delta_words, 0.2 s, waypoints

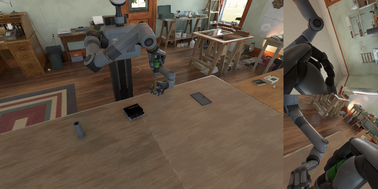R 82 369 767, -1 100 3, 71 -1 70, 25, tips 17 18 124, 24 58 125, 6 61 124, -14 43 56. L 79 566 755, -19 6 -98, 83 54 -13, 0, tips 17 -39 107, 24 -51 109, 6 -44 69, -13 -41 61. Base. Camera 722, -1 60 80, 100 2 0

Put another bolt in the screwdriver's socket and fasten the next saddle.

R up 1 tipaway 0 close 15t501529492i500490497m500482490r500500500 L up 13 near 2 open 1t502496499i500504497m500500501r500500500 B500500500
